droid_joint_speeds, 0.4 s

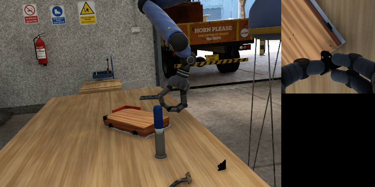R joints 80 43 -125 124 -60 -52 6, 568 -269 858, 37 -14 -92, -87 30 -40, 10, tips 0 -17 158, 15 15 160, -15 15 160. Torso joints 899. Base. Camera 1111 776 1222, -35 -91 -23, -92 37 -8

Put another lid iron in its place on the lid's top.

[-0.07, 0.13, 0.05, -0.03, 0.13, -0.05, -0.15, 1.00, 0.000, 0.006, -0.003, 0.000, -0.002, -0.001, 0.000, -0.005, -0.002, 0.003, 0.000, 0.000, 0.000]
